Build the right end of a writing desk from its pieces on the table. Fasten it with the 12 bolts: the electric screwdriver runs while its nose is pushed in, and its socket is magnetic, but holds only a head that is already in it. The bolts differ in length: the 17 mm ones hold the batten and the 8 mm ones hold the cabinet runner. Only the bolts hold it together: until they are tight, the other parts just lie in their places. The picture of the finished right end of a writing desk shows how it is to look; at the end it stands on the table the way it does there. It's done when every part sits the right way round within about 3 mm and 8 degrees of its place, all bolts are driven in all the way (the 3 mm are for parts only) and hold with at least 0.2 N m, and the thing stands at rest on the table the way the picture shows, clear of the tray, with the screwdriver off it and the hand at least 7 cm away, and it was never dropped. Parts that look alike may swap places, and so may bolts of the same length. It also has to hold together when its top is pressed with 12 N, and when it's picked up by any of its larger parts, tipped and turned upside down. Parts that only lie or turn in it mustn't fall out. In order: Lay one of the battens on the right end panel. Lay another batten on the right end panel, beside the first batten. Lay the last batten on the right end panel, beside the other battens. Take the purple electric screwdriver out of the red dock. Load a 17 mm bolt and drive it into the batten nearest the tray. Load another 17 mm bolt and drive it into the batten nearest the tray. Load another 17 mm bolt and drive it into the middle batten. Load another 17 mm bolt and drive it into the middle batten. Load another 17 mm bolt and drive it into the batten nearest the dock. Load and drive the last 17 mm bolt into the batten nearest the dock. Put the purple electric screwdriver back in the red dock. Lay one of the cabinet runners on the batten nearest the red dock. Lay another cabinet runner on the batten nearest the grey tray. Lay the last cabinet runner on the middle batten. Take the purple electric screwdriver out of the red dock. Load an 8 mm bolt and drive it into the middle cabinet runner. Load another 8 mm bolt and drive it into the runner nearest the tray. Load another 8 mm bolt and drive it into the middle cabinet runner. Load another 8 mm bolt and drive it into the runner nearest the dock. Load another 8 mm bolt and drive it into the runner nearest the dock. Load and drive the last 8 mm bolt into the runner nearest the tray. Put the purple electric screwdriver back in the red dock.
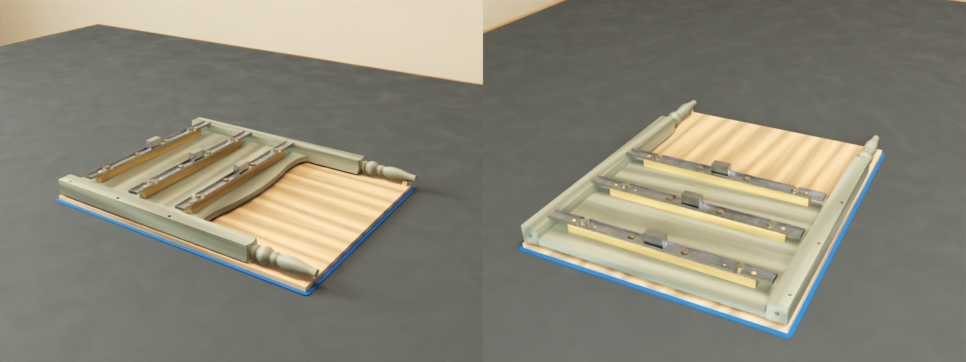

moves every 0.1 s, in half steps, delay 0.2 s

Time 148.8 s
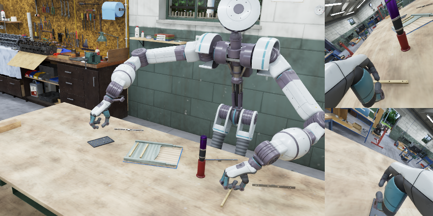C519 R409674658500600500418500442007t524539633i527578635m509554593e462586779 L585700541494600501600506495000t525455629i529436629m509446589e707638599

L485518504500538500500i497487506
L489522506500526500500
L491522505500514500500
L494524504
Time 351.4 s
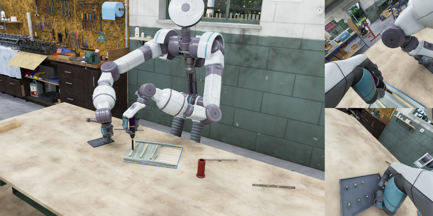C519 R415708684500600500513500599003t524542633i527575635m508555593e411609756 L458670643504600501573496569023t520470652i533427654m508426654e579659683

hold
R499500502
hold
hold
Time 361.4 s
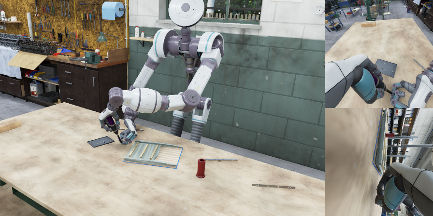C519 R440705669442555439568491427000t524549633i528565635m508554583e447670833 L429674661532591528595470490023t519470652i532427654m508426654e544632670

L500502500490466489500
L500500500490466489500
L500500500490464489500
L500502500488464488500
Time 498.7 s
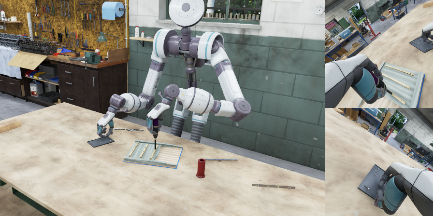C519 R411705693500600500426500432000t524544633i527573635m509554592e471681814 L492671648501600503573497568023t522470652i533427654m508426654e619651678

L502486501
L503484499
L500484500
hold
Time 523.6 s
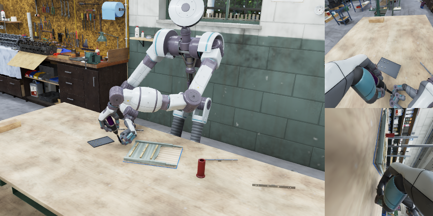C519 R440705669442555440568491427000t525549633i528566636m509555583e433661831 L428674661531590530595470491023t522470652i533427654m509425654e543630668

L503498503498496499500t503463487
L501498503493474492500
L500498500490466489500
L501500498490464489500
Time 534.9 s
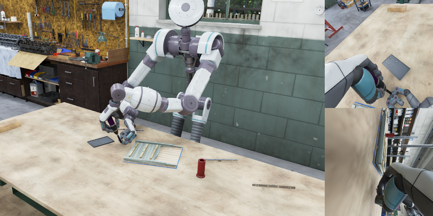C519 R439705669442555439568491427000t525549633i528564635m509555583e433661831 L429674660530590531585460533023t520469652i533427654m509424654e542640678

L494478495490468489500e495462472
L493480492492472490500t504464487e491460472
R502500501 L492480490493478492500
R500500500 L488480488495486496500
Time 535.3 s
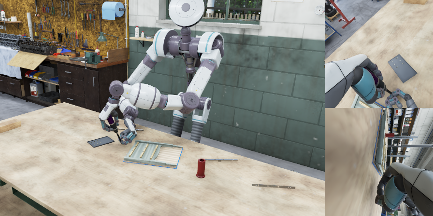C519 R439705669442555440568491427000t524550633i528565635m509555583e433661831 L428671659530590531574457552023t520469652i533427654m509424654e542635673

L487482490
R500500500 L494488493
hold
L500498500
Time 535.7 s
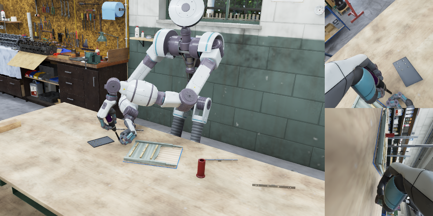C519 R439705669442555440568491427000t524550633i528564635m509555583e433661831 L426667657530590532566456562023t521470652i533427654m509425654e538630671

hold
hold
Lt504464487
Lm498522488
hold
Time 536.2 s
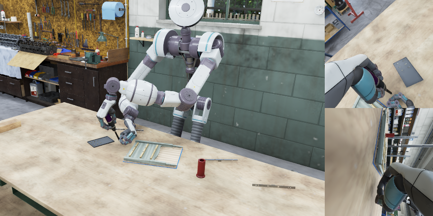C519 R439705669442555440568491427000t524550633i528564635m509555583e433661831 L426667657530590532566456561023t521470652i533427654m509425654e538630671

hold
hold
hold
hold
hold
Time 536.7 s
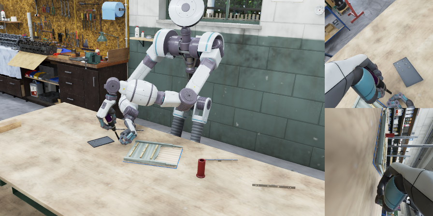C519 R439705669442555440568491427000t524550633i528564635m509555583e433661831 L426667657530590532566456561023t521470652i533427654m509425654e538630671

hold
hold
hold
Lm498522489
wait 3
Li499513495m502520490
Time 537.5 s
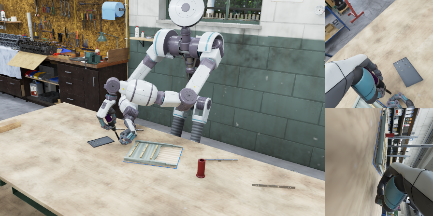C519 R439705669442555440568491427000t524550633i528564635m509555583e433661831 L426667657530590532566456561023t521469652i532427654m505426654e538630671

hold
hold
hold
hold
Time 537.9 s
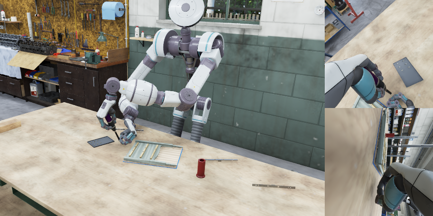C519 R439705669442555440568491427000t524550633i528564635m509555583e433661831 L426667657530590532566456561023t521469652i534427654m506426654e538630671

hold
Lt503464487
hold
hold
hold
Lt502464487
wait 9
Lt502464487
hold
hold
hold
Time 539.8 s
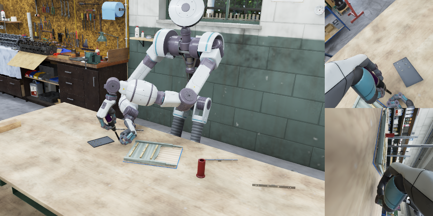C519 R439705669442555440568491427000t524550633i528564635m509555583e433661831 L426667657530590532566456561023t521469652i534427654m506426654e538630671

hold
Lt501464487
hold
R501498503 L500496500
R506494507t500500499i500501500m500500502 L503486499e505486489
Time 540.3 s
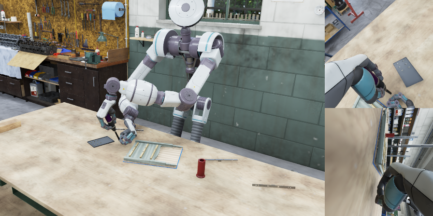C519 R439705669442555440568491427000t524550633i528564635m509555583e433661831 L426667657530590532566456561023t521469652i534427654m506426654e538630671

R508486512501502498500t500497500i499505501m500500506 L508474497e513476477
R505476518504506491500t500494500i499508501 L521460492497500501500e526472466
R496470523507512484500i499507501 L538458489497500503500e548470456
R478464519512520474500m499500503 L561462482494500508500i497513495e577476447
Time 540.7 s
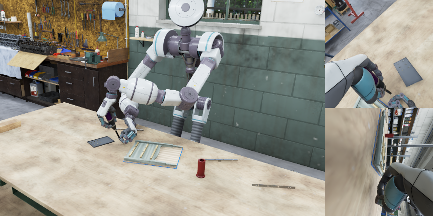C519 R440702672443557441566490425000t524548633i527568635m509554588e432661833 L428663656530590531566457562023t520469652i534427654m506426654e541626667

R462462516515526467500i500502500m499500504 L580468475492500512500
R449464512517530462500m500500503 L596484471491498511500
R439462508519532458500m500500502 L602492469488498512500
R436460506519534458500 L604494468487500514500e631514478
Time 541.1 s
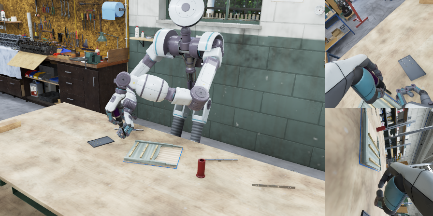C519 R435697676447572455552485416000t524544633i527573636m508554592e429658833 L440657652524594526569465564023t520469652i533427654m506426654e554624660

R435464508519534458500 L604500468487500514500
R437466509519532458500 L604500468487500514500e627520500
R435466508519532458500 L604500468488500512500
R435468508519532458500 L604504470490500513500
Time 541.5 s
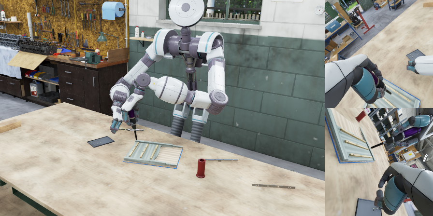C519 R420689678468592480522486403000t524544633i527573636m508554593e422652827 L465657644512598514571481567023t520469652i533427654m506426654e588630656

R437476509518530460500 L598508472490500513500
R446490508515526467500 L582518478491500511500
R456500509511520476500 L563520482492500507500
R471510507507512485500 L538520489
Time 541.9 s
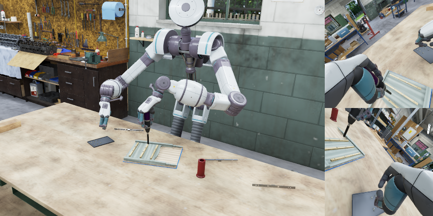C519 R409684681493600496498496400000t524544633i527573636m508554593e417648821 L485659638503600506573494569023t520469652i533427654m506426654e614631660

R481512503503506493500 L519516493497500501500
R493510501 L508510497
R497504501
hold
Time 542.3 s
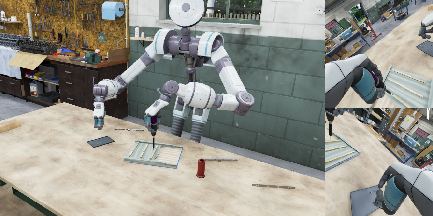C519 R405687682501600499492500400000t524544633i527573636m508554593e417648820 L490663637501600503573497569023t520469652i533427654m506426654e622631662

Lt501464488
hold
hold
Lt501464487
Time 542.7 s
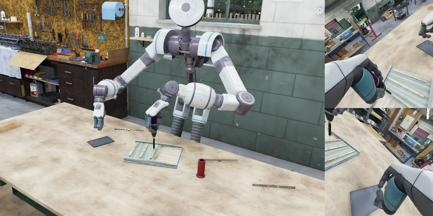C519 R405687682500600499492499400000t524544633i527573636m508554593e417648820 L490663637501600503573497569023t520469652i533427654m506426654e622631662

hold
hold
hold
hold
hold
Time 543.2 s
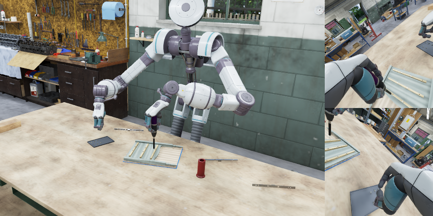C519 R405687682500600499492499400000t524544633i527573636m508554593e417648820 L490663637501600503573497569023t520470652i533427654m506426654e622631662

hold
hold
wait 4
Li498514495
hold
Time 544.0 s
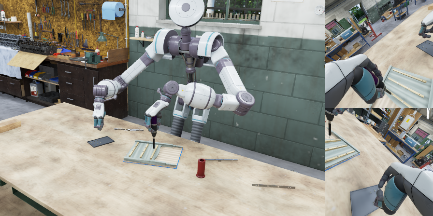C519 R405687682500600499492499400000t524544633i527573636m508554593e417648820 L490663637501600503573497569023t520470652i533427654m506426654e622631662

hold
hold
hold
hold
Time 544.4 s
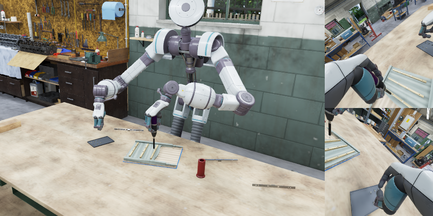C519 R405687682500600499492499400000t524544633i527573636m508554593e417648820 L490663637501600503573497569022t519470652i533428654m506426654e622631662

hold
hold
hold
hold
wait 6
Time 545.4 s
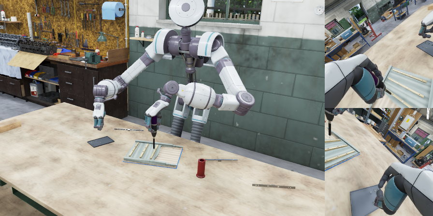C519 R405687682500600499492499400000t524544633i527573636m508554593e417648820 L490663637501600503573497569022t519470652i533428654m506426654e622631662

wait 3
L498496499502500501500
L498494499503500503500
L498494499503500503500i498514494
hold
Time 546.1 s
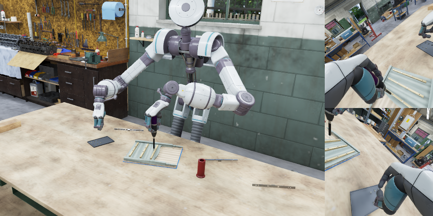C519 R405687682500600499492499400000t524544633i527573636m508554593e417648820 L490663636500600504573497569022t519470652i533428654m506426654e622631662

hold
hold
hold
hold
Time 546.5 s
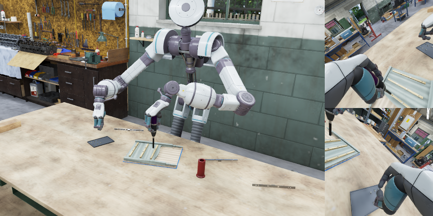C519 R405687682500600499492499400000t524544633i527573636m508554593e417648820 L490663636499600505573497569022t519470652i533428654m506426654e622631662

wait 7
L502500501
L502504501
L500506500
L500508500t503464487
L500508500i497514494
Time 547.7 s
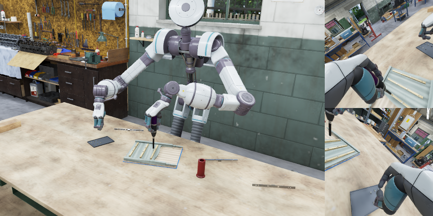C519 R405687682500600499492499400000t524544633i527573636m508554593e417648820 L490664636499600505573497569022t519470652i533428654m506426654e623631662

L500506500
hold
hold
hold
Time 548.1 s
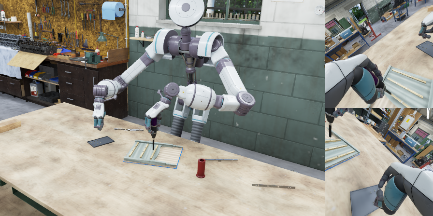C519 R405687682500600499492499400000t524544633i527573636m508554593e417648820 L490665636499600505573497569022t519470652i533428654m506426654e623632663

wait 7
L502500501
hold
L501504503
L499506502
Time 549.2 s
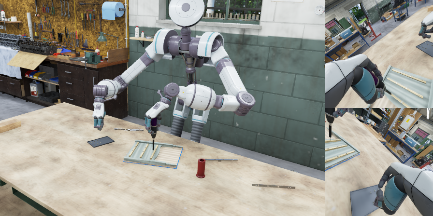C519 R405687682500600499492499400000t524544633i527573636m508554593e417648820 L490666636499600505573497569022t519470652i532428654m506426654e623632663

L499508502
L500498500
hold
hold
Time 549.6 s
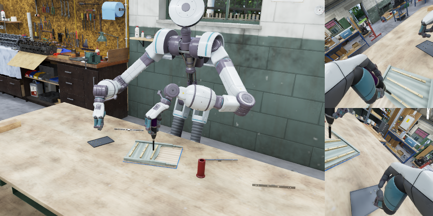C519 R405686682500600499492499400000t524544633i527573636m508554593e417648820 L490667637499600505573497569022t519470652i532428654m506426654e623632663

hold
hold
hold
hold
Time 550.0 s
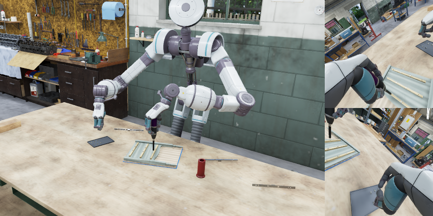C519 R405687682500600499492499400000t524544633i527573636m508554593e417648820 L490667637499600505573497569022t519470652i532428654m506426654e623632663

hold
hold
hold
L500500500
